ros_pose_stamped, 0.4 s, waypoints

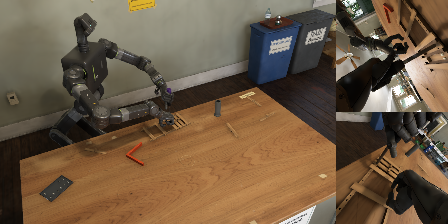R 553 -125 800, -1 0 -100, 69 72 0, 3, tips 17 34 106, 18 60 108, 7 43 74, -10 40 66, -21 39 59. L 596 -11 923, 95 -16 -28, 18 98 5, 0, tips 64 -97 79, 21 -33 80, 5 -28 68, -11 -27 63, -29 -45 75. Base. Camera 963 -1538 2001, -22 77 -59, 97 24 -5
right_pose: {position: {x: 0.5534, y: -0.1248, z: 0.8000}, orientation: {x: -0.373, y: -0.928, z: 0.001, w: 0.003}}
right_gripper: {position: 0.0029}
right_thumb: {thumb_x: 0.0172, thumb_y: 0.0337, thumb_z: 0.1064}
right_index: {index_x: 0.0180, index_y: 0.0602, index_z: 0.1080}
right_middle: {middle_x: 0.0066, middle_y: 0.0430, middle_z: 0.0740}
right_ring: {ring_x: -0.0102, ring_y: 0.0403, ring_z: 0.0659}
right_little: {little_x: -0.0214, little_y: 0.0388, little_z: 0.0595}
left_pose: {position: {x: 0.5955, y: -0.0109, z: 0.9225}, orientation: {x: 0.087, y: 0.794, z: -0.036, w: 0.600}}
left_gripper: {position: 0.0000}
left_thumb: {thumb_x: 0.0639, thumb_y: -0.0966, thumb_z: 0.0789}
left_index: {index_x: 0.0208, index_y: -0.0333, index_z: 0.0802}
left_middle: {middle_x: 0.0047, middle_y: -0.0280, middle_z: 0.0676}
left_ring: {ring_x: -0.0110, ring_y: -0.0269, ring_z: 0.0635}
left_little: {little_x: -0.0289, little_y: -0.0452, little_z: 0.0745}
base: {forward: 0.0000, left: 0.0000, turn_left: 0.000}

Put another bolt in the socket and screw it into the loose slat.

right_pose: {position: {x: 0.5536, y: -0.1249, z: 0.8000}, orientation: {x: -0.373, y: -0.928, z: 0.001, w: 0.004}}
right_thumb: {thumb_x: 0.0171, thumb_y: 0.0341, thumb_z: 0.1063}
right_index: {index_x: 0.0180, index_y: 0.0598, index_z: 0.1078}
right_middle: {middle_x: 0.0066, middle_y: 0.0431, middle_z: 0.0743}
right_little: {little_x: -0.0210, little_y: 0.0391, little_z: 0.0587}
left_pose: {position: {x: 0.5948, y: -0.0105, z: 0.9243}, orientation: {x: 0.086, y: 0.792, z: -0.036, w: 0.604}}
left_thumb: {thumb_x: 0.0642, thumb_y: -0.0960, thumb_z: 0.0798}
left_index: {index_x: 0.0213, index_y: -0.0341, index_z: 0.0775}
left_middle: {middle_x: 0.0048, middle_y: -0.0291, middle_z: 0.0649}
left_ring: {ring_x: -0.0110, ring_y: -0.0280, ring_z: 0.0609}
left_little: {little_x: -0.0289, little_y: -0.0451, little_z: 0.0740}
base: {forward: -0.0001, left: -0.0001, turn_left: 0.000}
